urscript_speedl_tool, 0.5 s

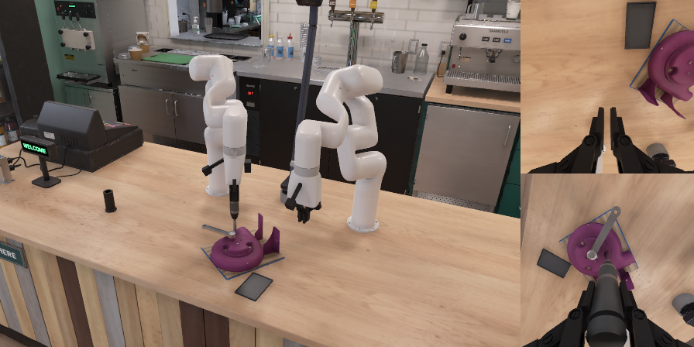R -85 726 1326, -2 100 -2, -5 2 100, 32. L 141 729 1187, 0 100 0, -84 0 54, 8. Camera 962, 0 44 90, 100 0 0

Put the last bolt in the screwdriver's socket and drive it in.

speedl(in_tool([-0.001, 0.002, 0.003, 0.00, 0.00, 0.00]), a=5) # right
rq_move(254) # right
speedl(in_tool([0.000, 0.000, 0.000, 0.00, 0.00, 0.00]), a=5) # left
rq_move(229) # left
